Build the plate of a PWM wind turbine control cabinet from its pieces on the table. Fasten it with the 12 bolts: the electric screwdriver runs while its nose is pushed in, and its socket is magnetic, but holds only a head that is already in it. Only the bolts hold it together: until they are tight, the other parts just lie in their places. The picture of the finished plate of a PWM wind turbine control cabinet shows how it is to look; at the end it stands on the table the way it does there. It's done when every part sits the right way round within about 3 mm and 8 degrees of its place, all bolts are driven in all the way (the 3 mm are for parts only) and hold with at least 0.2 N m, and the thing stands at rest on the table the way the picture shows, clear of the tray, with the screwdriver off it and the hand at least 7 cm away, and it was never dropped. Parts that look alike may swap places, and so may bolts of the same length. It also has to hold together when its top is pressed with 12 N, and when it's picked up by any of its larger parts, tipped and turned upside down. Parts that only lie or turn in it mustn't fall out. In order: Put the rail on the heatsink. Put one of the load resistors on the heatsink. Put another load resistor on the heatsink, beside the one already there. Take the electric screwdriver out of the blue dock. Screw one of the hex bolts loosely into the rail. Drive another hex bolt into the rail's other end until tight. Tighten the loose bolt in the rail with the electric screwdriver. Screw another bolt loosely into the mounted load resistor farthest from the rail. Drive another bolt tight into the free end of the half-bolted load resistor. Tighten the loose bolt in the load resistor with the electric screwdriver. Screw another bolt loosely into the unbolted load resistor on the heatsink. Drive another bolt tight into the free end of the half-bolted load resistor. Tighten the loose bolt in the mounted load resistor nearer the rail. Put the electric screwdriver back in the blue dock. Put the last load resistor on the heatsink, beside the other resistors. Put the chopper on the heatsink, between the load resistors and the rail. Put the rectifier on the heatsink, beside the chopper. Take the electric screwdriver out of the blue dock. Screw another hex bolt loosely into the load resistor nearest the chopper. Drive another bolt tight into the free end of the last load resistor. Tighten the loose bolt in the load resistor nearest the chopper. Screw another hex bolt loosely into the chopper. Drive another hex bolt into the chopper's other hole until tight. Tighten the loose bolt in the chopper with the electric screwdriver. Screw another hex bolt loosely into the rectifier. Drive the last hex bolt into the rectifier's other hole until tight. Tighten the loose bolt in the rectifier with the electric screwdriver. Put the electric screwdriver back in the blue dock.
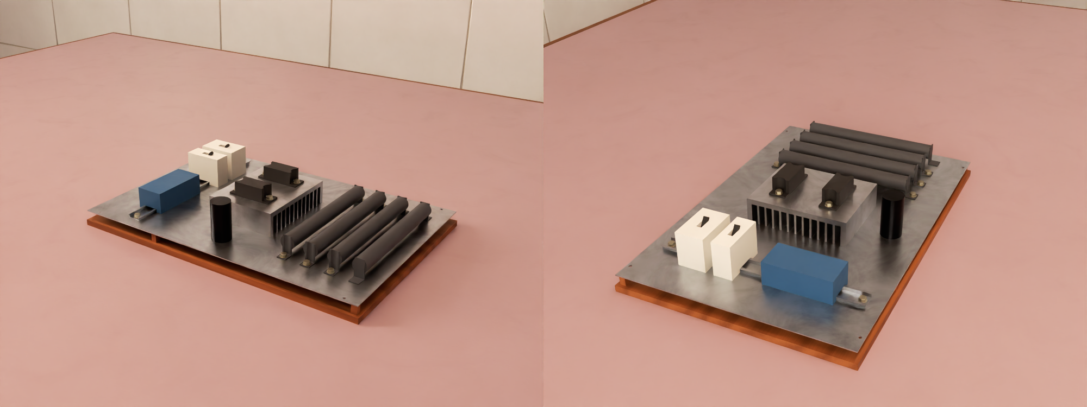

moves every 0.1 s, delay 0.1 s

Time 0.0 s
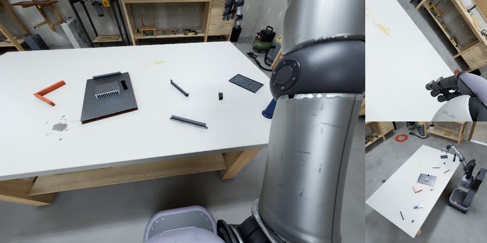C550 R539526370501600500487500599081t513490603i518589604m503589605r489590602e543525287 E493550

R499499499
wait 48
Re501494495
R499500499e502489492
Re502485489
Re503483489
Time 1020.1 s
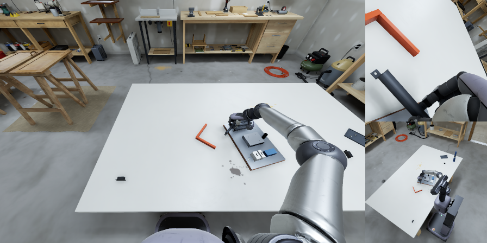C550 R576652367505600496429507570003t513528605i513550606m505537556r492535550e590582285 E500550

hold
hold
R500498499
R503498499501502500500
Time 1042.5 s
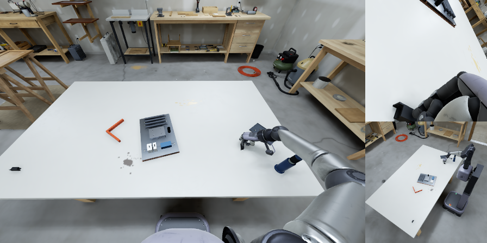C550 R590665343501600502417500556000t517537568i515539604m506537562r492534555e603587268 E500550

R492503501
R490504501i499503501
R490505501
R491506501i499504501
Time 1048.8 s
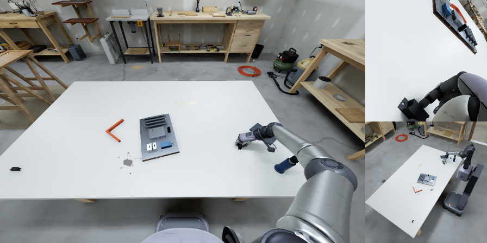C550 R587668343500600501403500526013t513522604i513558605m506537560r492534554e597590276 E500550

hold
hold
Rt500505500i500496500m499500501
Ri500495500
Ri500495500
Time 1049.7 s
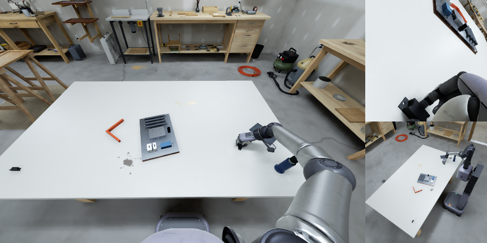C550 R587668343500600501403500526007t512525604i513553605m505536562r492534555e596590276 E500550

Rt500501500i500498499
Rt501505499i501494498m500500499r500500499
Rt501508498i502491497m500500497r500500497
Rt501509497i501492497
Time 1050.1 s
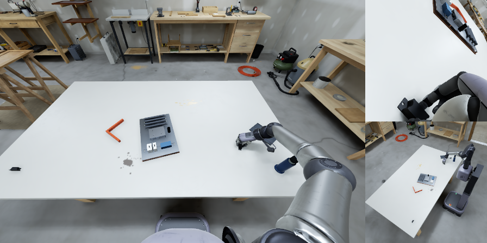C550 R587668343500600501403500526006t512525605i513551605m505536563r492534555e596590276 E500550

Rt501510497i501492497m500500497
Rm500500497r500500498
Rr500500498
R500498499i501491498m500500497r500500498
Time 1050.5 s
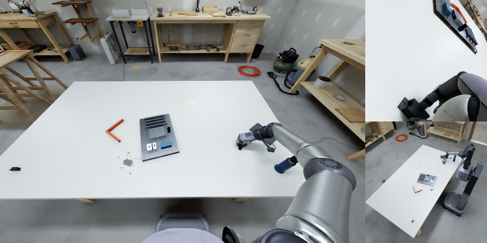C550 R587668343500600501403500526005t513526604i513551605m505537558r492534552e596590276 E500550

R500495499r500500498
R500492499m500500497r500500498
R500487499t501508498r500501498
R499482500m500500498r500501498
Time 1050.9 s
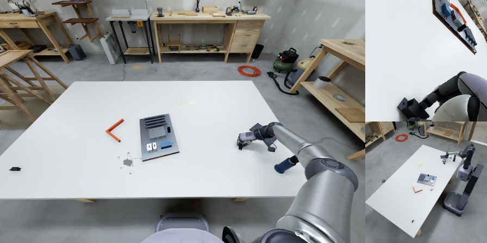C550 R587667343500600501403500526005t513527604i513551606m505537555r492534549e597590276 E500550

R499478499m500501498
R499476499r500501499
R499481498r500501499
R499487499
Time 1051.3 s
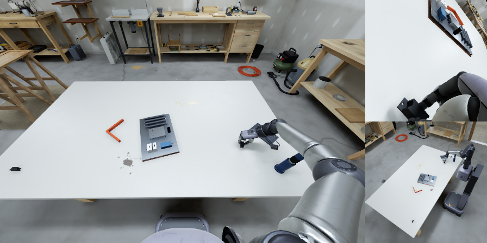C550 R587660343500600502403500526005t513526604i513551606m505538553r492535548e599587274 E500550

Rr500501499
hold
hold
hold
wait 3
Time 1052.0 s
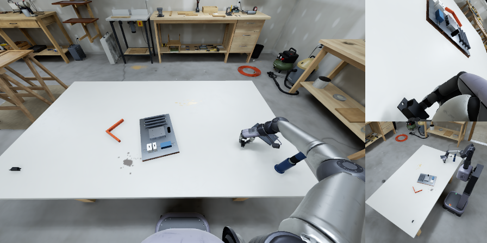C550 R587658343500600501403500526005t513526604i513551606m505538553r492536547e599585273 E500550

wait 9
R499498499t500509497
R499497500
R499495500
R499492500
R499490500t501508498
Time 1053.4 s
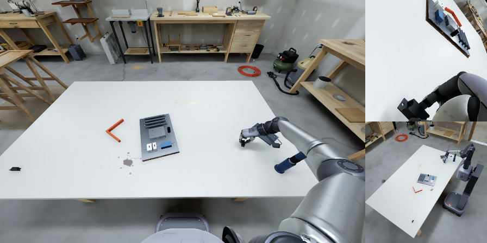C550 R587658343500600501403500526005t512526604i513551606m505538553r492536547e599585273 E500550

R499488499
R499490499
R499493499t501509498
hold
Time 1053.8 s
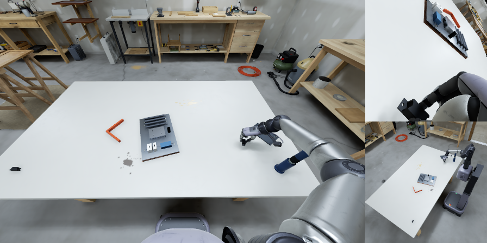C550 R587655343500600501403500526005t512526604i513551606m505538553r492536547e600584272 E500550

hold
hold
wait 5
B501506500
B503517500
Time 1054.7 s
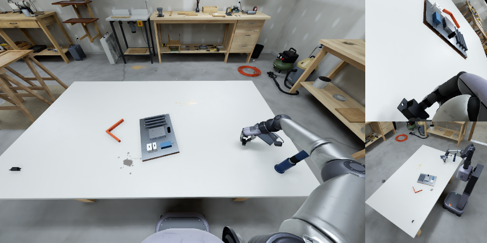C550 R587654343500600501403500526005t512526604i513551606m505538553r492536547e600583272 E500550

Rt502509498 B506529500
B508540500
B509549499
B510556499
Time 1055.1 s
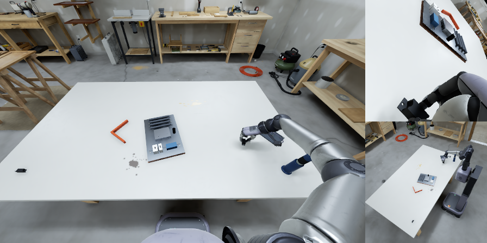C550 R586654343500600502403500526005t513526605i513551606m505538553r492536547e599583272 E500550

B511560499
B512563500
Rt500509497 B512563500
B511561499
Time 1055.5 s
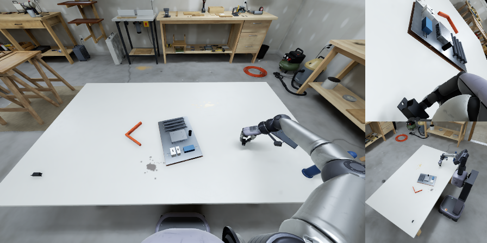C550 R587654343500600501403500526005t513526605i513551606m505538553r492536547e600583272 E500550

B510556499
B509549500
Rt501508498 B508540500
B506530500
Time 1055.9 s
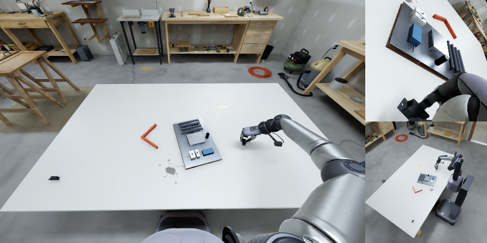C550 R588654343501600501403500526005t512526604i513551606m505538553r492536547e601583272 E500550

B504518500
R501499499500500500500t501509498
hold
hold
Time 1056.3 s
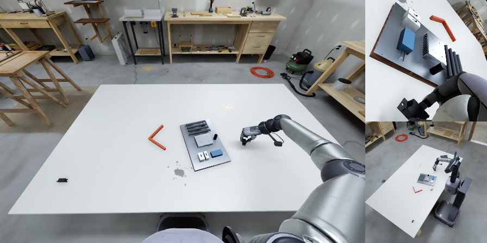C550 R588654343501600501403500526005t512526604i513551606m505538553r492536547e601583272 E500550

hold
hold
hold
hold
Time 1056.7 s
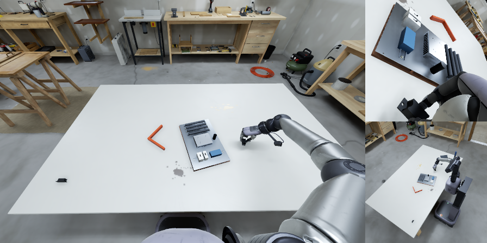C550 R587654343501600501403500526005t512526605i513551606m505538553r492536547e600583272 E500550

hold
hold
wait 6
R499498500
R498497500
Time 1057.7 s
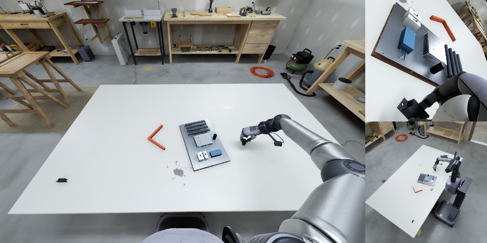C550 R587654343501600501403500526005t512526605i513551606m505538553r492536547e600583272 E500550

R496492500500499500500t502509497
R492487499500497500500
R481483500500495500500
R469483502500492500500t501508498
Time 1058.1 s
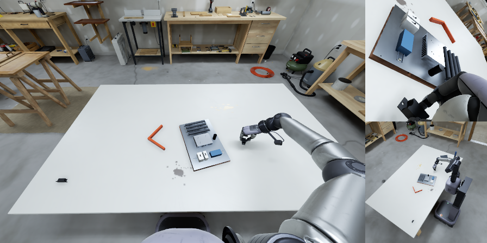C550 R586652343501600501403500524005t513526604i513551606m505538553r492536547e600582272 E500550

R455487503500489500500
R444492503500486500500
R437495504500485501500t500509497
R435497505500485501500
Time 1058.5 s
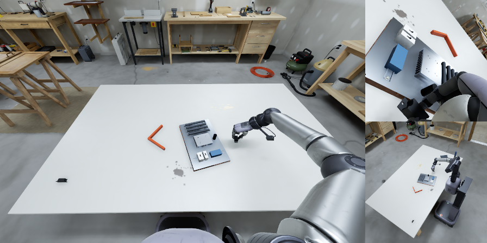C550 R572648344500600501401500512005t513526604i513551606m505538553r492536547e599580274 E500550

R434497507500485501500
R434497506499485501500e476502528
R434498506500484501500
R435499504500484501500
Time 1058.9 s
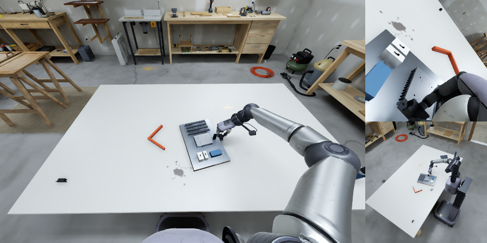C550 R551647347499600501400499496005t512526604i513551606m505538553r492536547e593579283 E500550

R438501503500485501500
R443505503500487500500
R455509502500489500500t501508498
R467511502500492500500
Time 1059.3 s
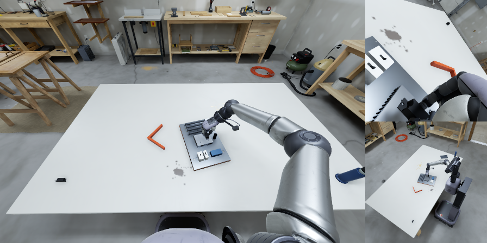C550 R532647348499600500402499479005t512526604i513551606m505538553r492536547e583579291 E500550

R481509501
R490506500t501509498
hold
hold
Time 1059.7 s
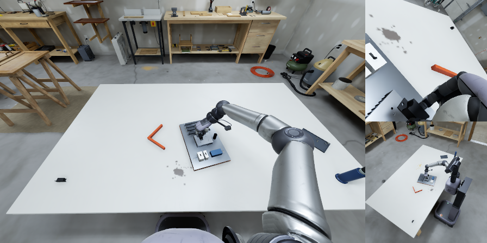C550 R526650349498600500403498474005t512526604i513551606m505538553r492536547e577581295 E500550

R499500499
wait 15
R499500500
R498501500
R498502500
